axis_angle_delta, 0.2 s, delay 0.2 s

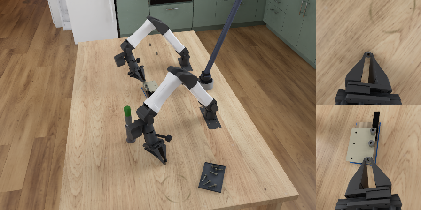R 380 -67 56, -30 58 -75, 89 45 -1, 14. L 366 582 19, -24 43 -87, 88 47 0, 15. Camera 510 1535 1064, -11 -79 -60, -99 16 -4

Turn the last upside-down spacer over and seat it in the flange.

right position: 0.0 0.0 0.0; rotation: 0.57 -0.82 0.08 0.1; gripper: 1.0
left position: -0.1 -0.1 0.2; rotation: -0.78 0.62 -0.05 0.8; gripper: 1.0
